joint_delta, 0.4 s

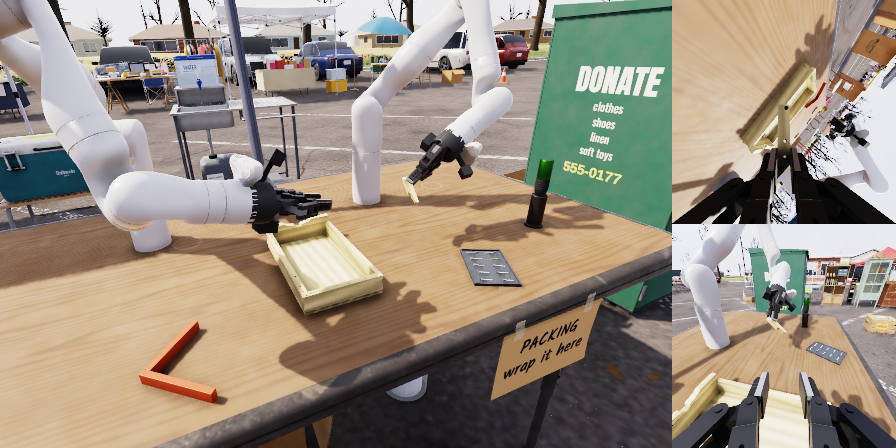R joints -11 53 -24 103 -66 64 148, 455 3 198, -21 94 -26, 98 21 0, 33. L joints -66 43 -28 124 -38 59 27, 349 310 166, 13 -87 -48, 62 -30 72, 13. Camera 1073 -218 460, -83 35 -43, 41 91 -4

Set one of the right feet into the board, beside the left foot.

R500500500500500500501500 L610518471555306439329487
